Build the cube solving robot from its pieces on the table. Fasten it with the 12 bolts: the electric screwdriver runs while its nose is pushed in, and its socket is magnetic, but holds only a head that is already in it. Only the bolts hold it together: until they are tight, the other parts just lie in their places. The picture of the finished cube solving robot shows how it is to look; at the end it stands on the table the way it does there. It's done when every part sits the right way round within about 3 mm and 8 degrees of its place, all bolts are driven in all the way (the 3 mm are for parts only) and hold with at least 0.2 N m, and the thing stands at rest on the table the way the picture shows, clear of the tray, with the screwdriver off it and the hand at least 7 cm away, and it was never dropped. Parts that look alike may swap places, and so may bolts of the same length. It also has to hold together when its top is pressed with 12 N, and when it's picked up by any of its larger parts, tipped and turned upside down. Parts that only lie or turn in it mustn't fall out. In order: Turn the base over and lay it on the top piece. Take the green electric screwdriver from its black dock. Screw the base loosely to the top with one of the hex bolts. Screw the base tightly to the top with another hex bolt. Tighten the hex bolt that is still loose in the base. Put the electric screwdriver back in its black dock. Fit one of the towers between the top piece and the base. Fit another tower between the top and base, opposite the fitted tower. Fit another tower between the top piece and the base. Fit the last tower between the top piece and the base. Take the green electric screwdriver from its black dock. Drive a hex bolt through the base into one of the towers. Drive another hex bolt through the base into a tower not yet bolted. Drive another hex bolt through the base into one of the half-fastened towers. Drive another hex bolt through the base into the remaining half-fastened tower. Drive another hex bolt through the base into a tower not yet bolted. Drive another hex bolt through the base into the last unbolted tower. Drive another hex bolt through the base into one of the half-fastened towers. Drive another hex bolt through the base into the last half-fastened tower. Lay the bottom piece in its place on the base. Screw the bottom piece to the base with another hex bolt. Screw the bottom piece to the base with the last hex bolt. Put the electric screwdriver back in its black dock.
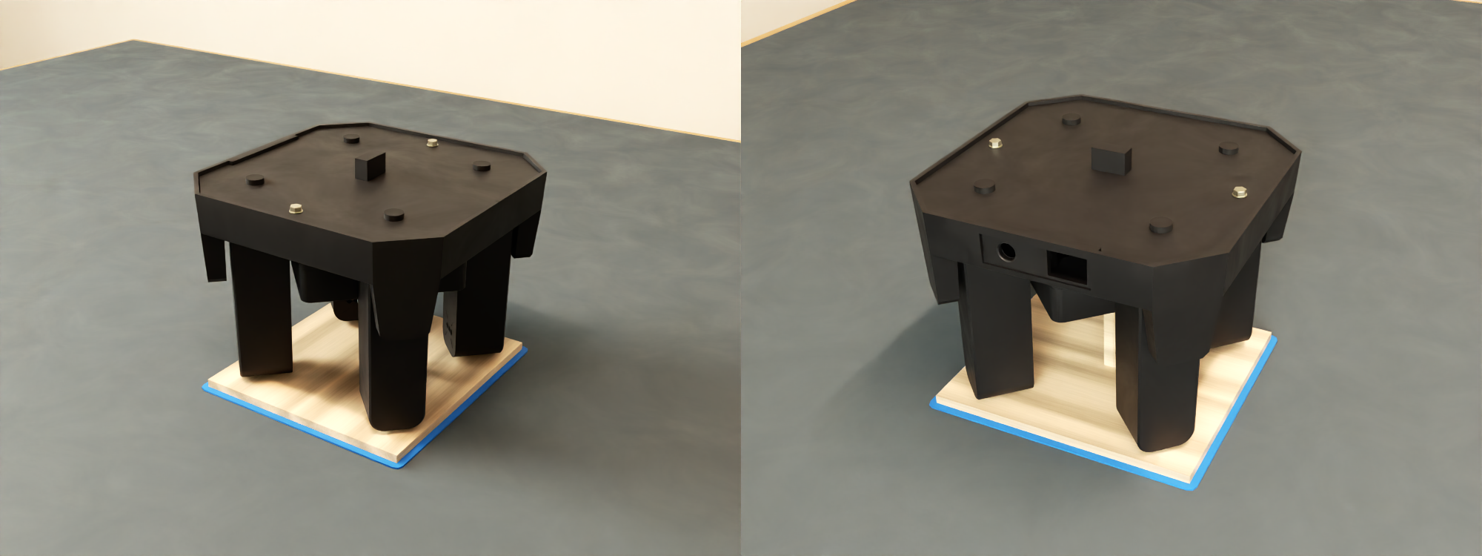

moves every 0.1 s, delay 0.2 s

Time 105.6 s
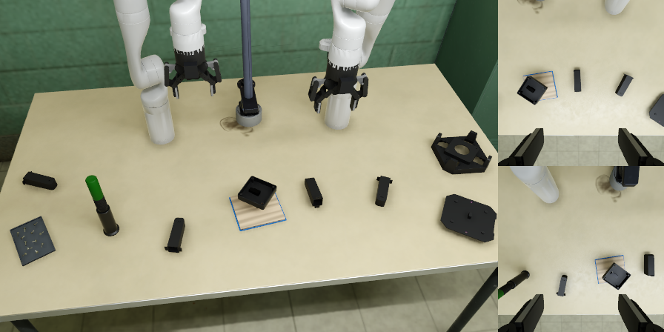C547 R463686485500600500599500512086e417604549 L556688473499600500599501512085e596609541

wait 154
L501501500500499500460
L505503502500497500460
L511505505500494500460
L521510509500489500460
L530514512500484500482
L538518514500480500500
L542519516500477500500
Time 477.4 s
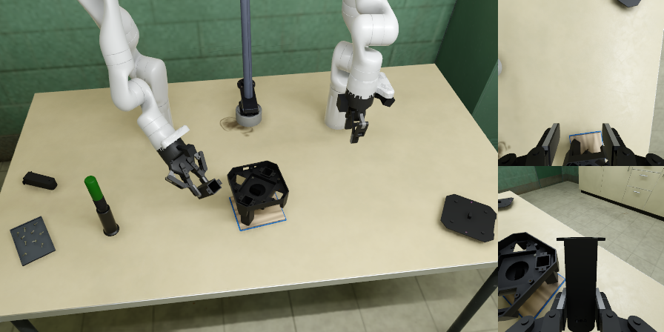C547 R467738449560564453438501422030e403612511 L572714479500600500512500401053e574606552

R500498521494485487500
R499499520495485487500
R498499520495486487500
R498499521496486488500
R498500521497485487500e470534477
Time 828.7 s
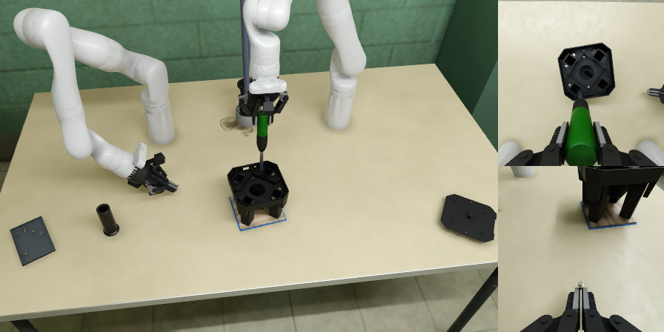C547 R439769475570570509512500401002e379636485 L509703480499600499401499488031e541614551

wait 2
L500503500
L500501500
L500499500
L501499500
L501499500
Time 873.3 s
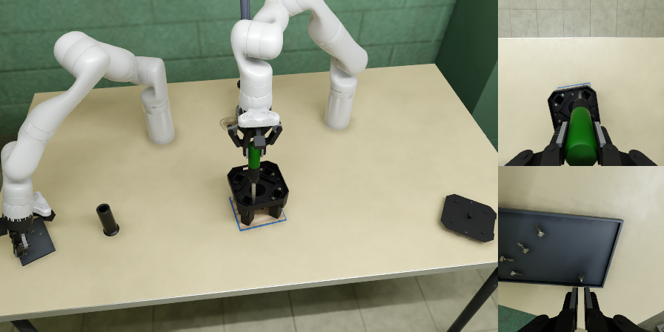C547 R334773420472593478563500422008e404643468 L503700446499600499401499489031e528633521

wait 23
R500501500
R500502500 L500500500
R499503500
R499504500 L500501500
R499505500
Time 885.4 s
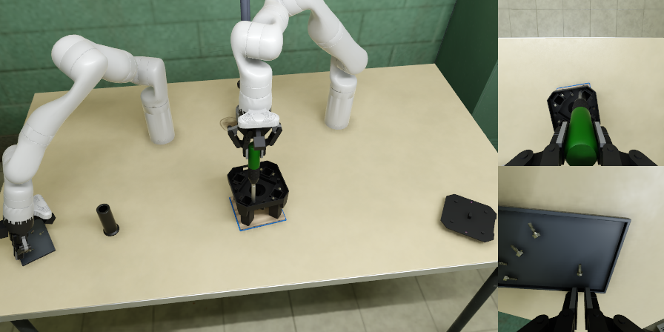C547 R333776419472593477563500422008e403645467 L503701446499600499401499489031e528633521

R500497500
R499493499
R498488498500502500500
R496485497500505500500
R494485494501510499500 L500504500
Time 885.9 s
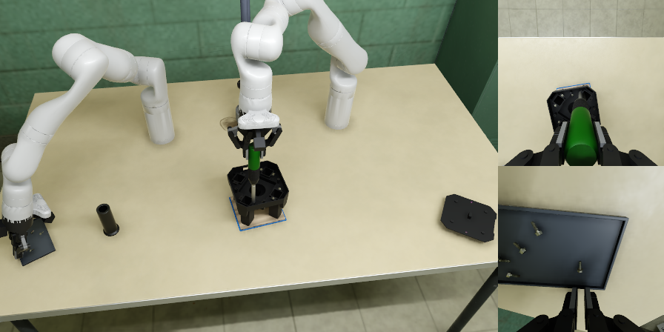C547 R333774419472593477562500422008e403644467 L503702446499600499401499489031e528633521

R491485491501515498500e521518484
R490489490501519497500 L500504500
R487491489501522498500e516535475
R487492489502522498500e512542474
R489493489501521497500
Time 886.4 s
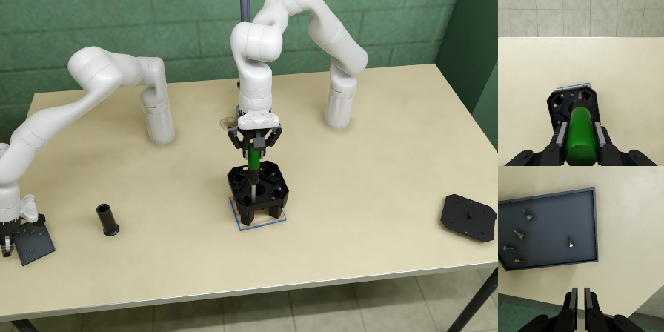C547 R329766415470594486540499409008e411650462 L503702447499600499401499489031e528633521

R488493493500521497500
R488494496501521498500
R489494497501521498500
R491494501500522497500
R493495508499524497500
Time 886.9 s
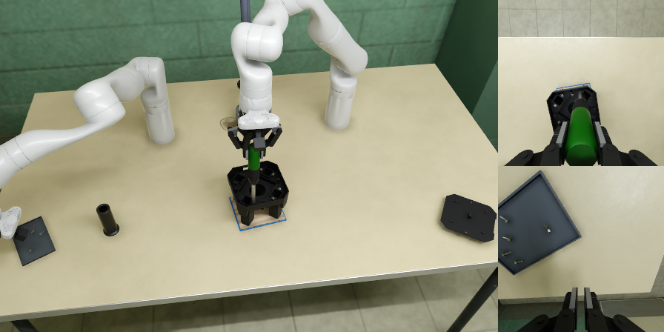C547 R323762411471596500502500400008e412666452 L503702446499600499401499489031e528633521

R496496511499526497500
R501498515498528496500
R504501522498530496500 L500501500
R507503525498531497500
R512505524498532497500 L501500500
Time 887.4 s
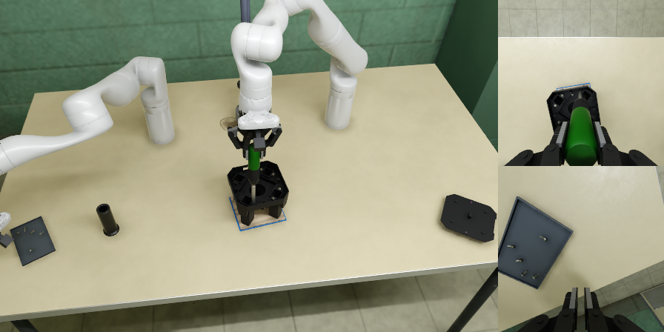C547 R321760417480597510455500411008e403672451 L503702446499600499401499489031e528633521

R513505525497533497500 L501499500
R514506525496535497500
R515506526496536497500
R516507526496536498500
R514507525496534499500
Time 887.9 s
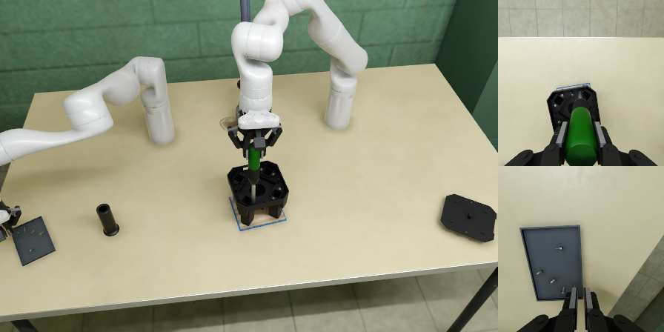C547 R328763430493599513411500455008e404671451 L503701446499600499401499489031e528633521

R513510521496530499500
R511513518497526499500
R508515513498517500500
R504516507499509500500
R503513502
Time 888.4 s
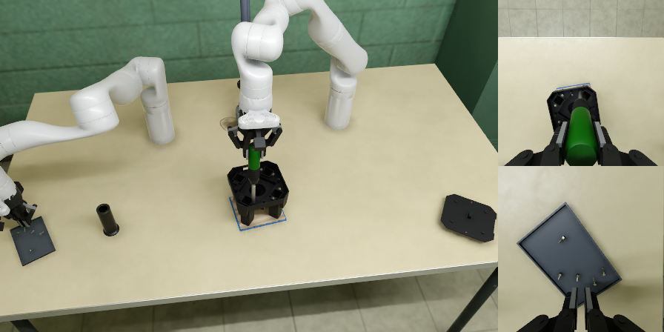C547 R334769442501600507400501510008e408670451 L503701446499600499401499489031e528633521

R501509501
R500504500500500500500
hold
hold
hold
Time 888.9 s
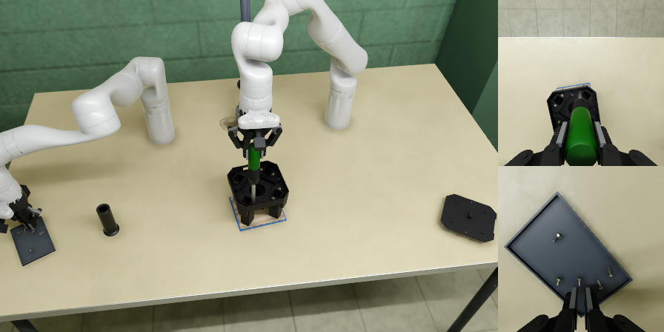C547 R335774443502600507401501515008e409672450 L503701446499600499401499489031e528633521

hold
hold
hold
hold
hold
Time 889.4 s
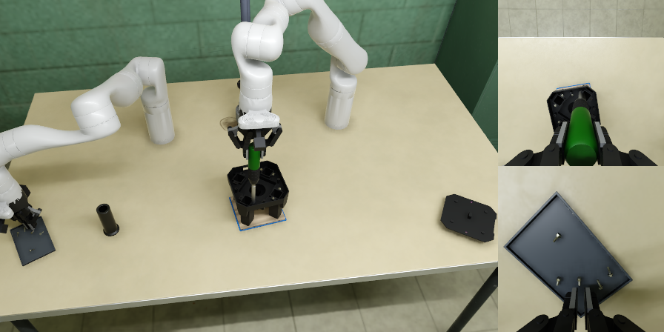C547 R335773443502600507401501514008e408672450 L503701446499600499401499489031e528633521

hold
hold
hold
hold
hold
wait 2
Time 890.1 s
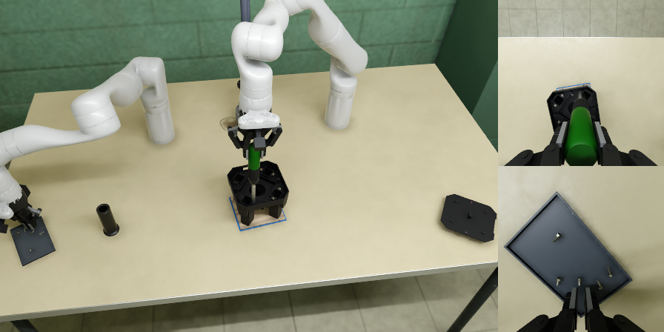C547 R335773443502600507401501514008e408672450 L503701446499600499401499489031e528633521

hold
hold
hold
hold
hold
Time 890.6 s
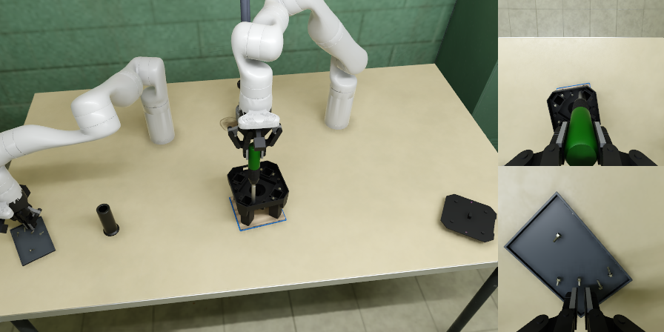C547 R335773443502600507401501514008e408672450 L503701446499600499401499489031e528633521

hold
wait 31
R500500500500500500505
R501500499504500500500 L500501500
R501500499508500499500 L500504499
R501502497513499498500 L500505499
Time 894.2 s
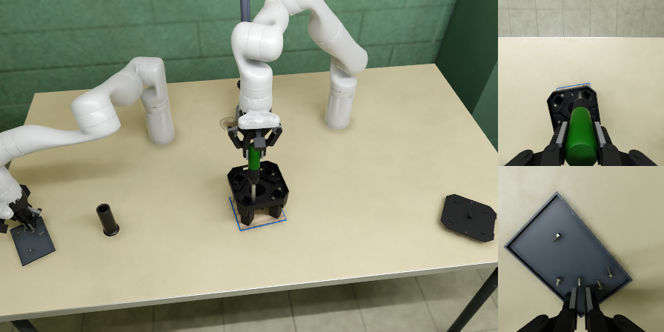C547 R335773443502600507401501514008e408672450 L503701446499600499401499489031e528633521

R499504497517500497500 L499506500
R500505496516499497500
R499506498513500498500 L500506501
R500505499507500499500
R500504500503500499500
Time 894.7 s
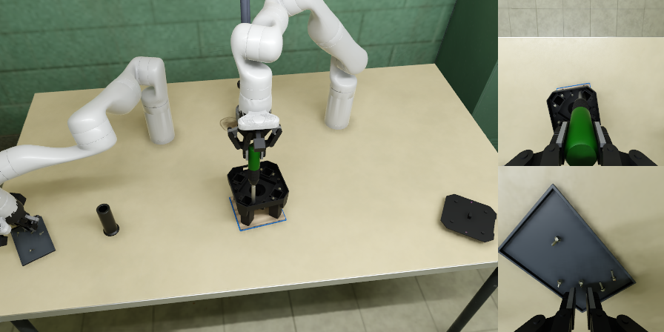C547 R335774442504595529401500514013e403683447 L503702446499600499401499489031e528633521

R499502500
hold
L500505499
R500500499500500500495
L500505500
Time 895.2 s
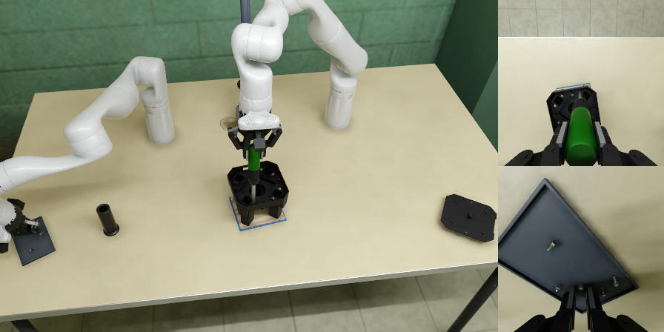C547 R335776441506593536401501514013e400688447 L503702447499600499401499489031e528633521

R500500500 L500505501
hold
R500500500499500500497 L500505500
hold
hold
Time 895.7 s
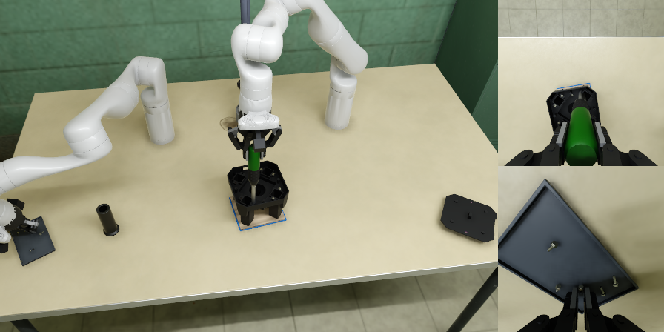C547 R335776441506593536401501514007e400688447 L503702447499600499401499489031e528633521

hold
hold
R500500501
R501500501
R502500501
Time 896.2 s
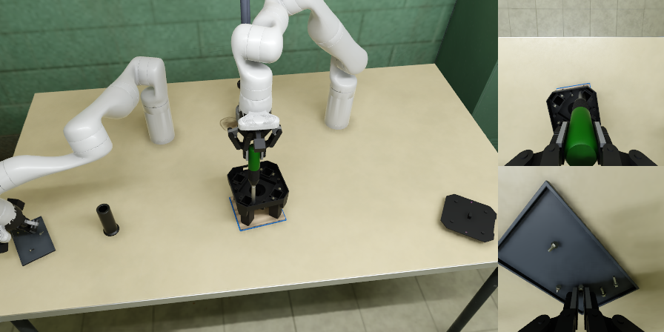C547 R335776441506593535401501514006e401688447 L503703447499600499401499489031e528633521

R503500501
R504500503 L500503500
R505500504 L500501500
R504500503 L500501500
R503500502 L500500500
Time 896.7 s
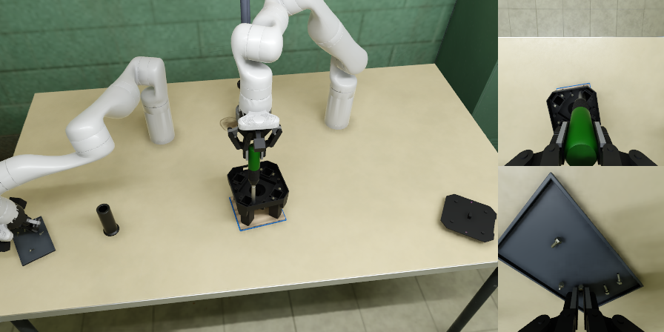C547 R337776442506593535401501514006e402687447 L503702447499600499401499489031e528633521

hold
R502500500
R501500501
R500500500501500500507
R500500500
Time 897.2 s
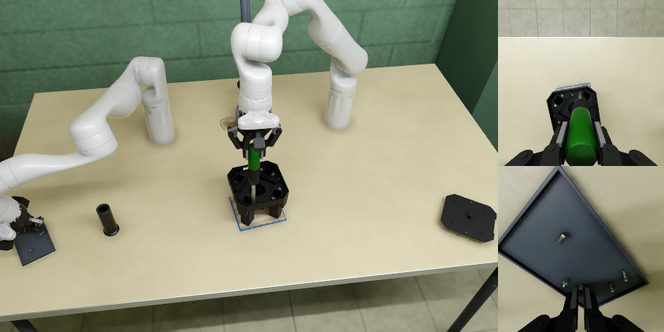C547 R338776443506593535401501514006e404686447 L503702446499600499401499489031e528633521

R500501500500500500500
hold
R500500500 L500500500500500500500
hold
hold
hold
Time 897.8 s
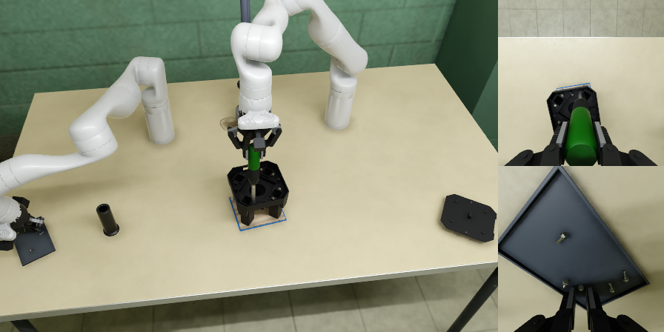C547 R338776443505593536401501514014e404687446 L503702446499600499401499489031e528633521

hold
hold
hold
hold
hold
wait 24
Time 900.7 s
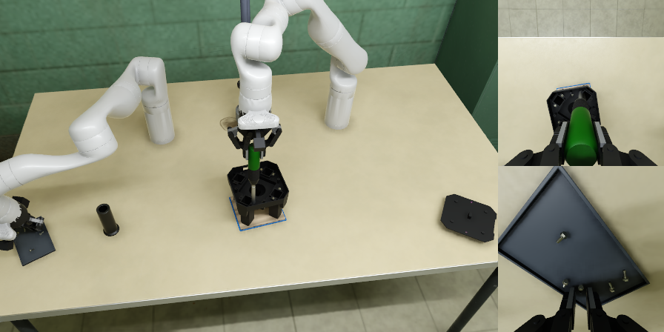C547 R338776443505593536401501514014e404687446 L503702447499600499401499489031e528633521

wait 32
R500499500 L500500500500499500500
R500497500 L500500500500496500500
R500495500499499500496 L500500500500495500500
R500493500498497500500 L500499500
R499493501495495500500
R498493502490490501505e512470507 L500498500
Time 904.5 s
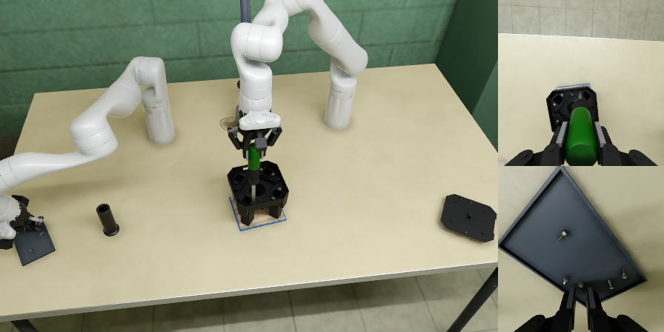C547 R338775443505594535401501513014e404686447 L503702446499600499401499484031e528633521

R497495503486487501500e511455513
R498499504485485501500e506453517 L501496500
R499501504486486500500e498455519
R500502502490490500500e494466517 L501494500
R499500501494495500500 L500494500
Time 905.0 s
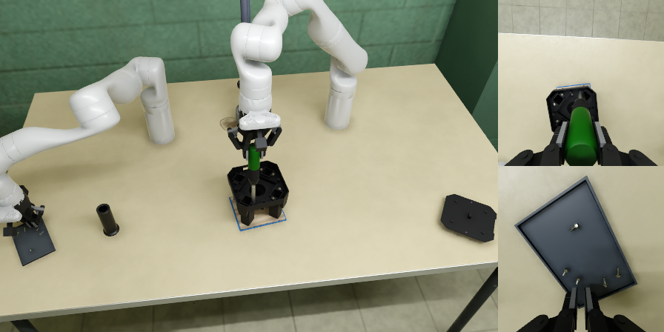C547 R337773445500599515400501491009e408669452 L503702446499600499401499484031e528633521

hold
hold
hold
hold
hold
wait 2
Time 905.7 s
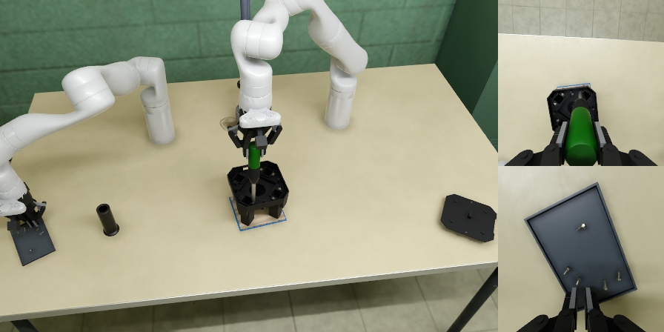C547 R337773445500600507401501484009e406660456 L503700446499600499401499484031e528633521

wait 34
R500501500501502500500 L500498500
R500501500502505500500 L500497499
R501501500504510500500 L500492500
R502501500507516500500 L500487500500501500500
R503503500509520500500e501531486 L497480503499502502500
R503504500511523499500e498542483 L492475509499502504500
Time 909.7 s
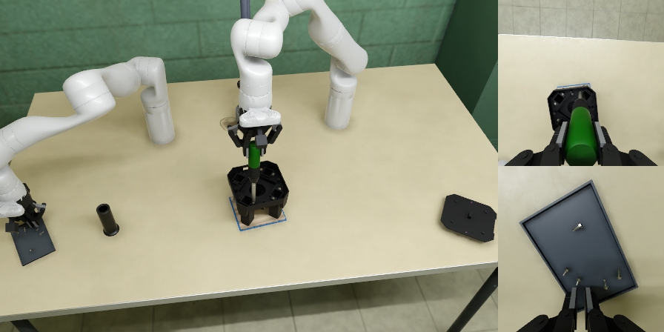C547 R337773445500599510400501492009e406662455 L504699446499600499401499484031e528633520

R503505501510521498500e493539486 L485475517499502506500
R502505501507515498500 L477483527499502509500
R500504501504509499500e490508499 L472494533499502512500
R500503500 L471505535498501513500
R500503500 L473513535499500513500e512479543
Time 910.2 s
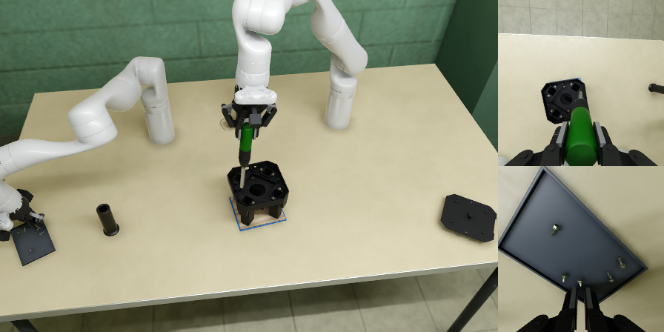C547 R339775445508596525404501528009e405679449 L497689453490599498401490487031e532627527

R500503500 L474521532499500513500
R500502500 L475525529499500513500e512486531
R500502500 L477530527499500513500
L479534525499500513500
L483532519499499511500
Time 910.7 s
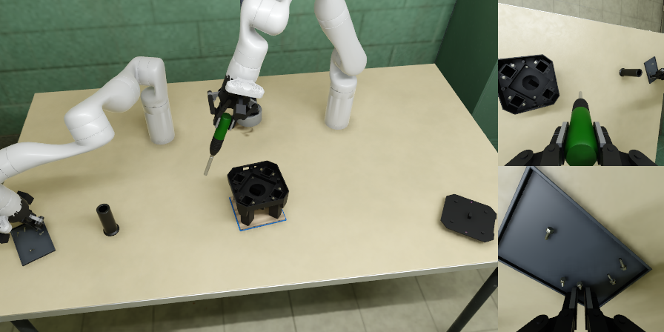C547 R339777445509596526405500531008e403679449 L482697470466594495407466489031e538617547

L486528514499500508500
L490520507499500505500
R500502500500500500492 L495513502500500503500
L498506499
hold
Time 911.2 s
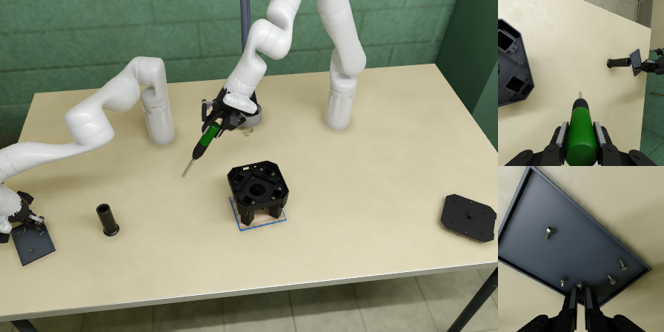C547 R339777445509596526405501531008e403679449 L473713480451587493414450489031e542614552

R500499500
hold
hold
R500502500
hold
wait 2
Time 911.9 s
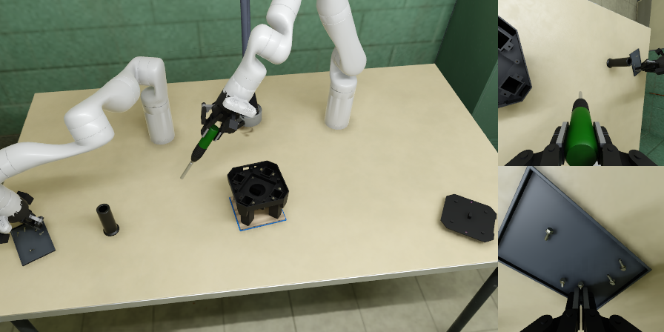C547 R338777445509596526405500531002e403679449 L472715479450586493414449489031e541614551

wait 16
R500499501
R500495501
R503487501499499500500
R506480500497496501500
R513476502495491501500
R521477504493487501500
R528480506490483502500e538451520
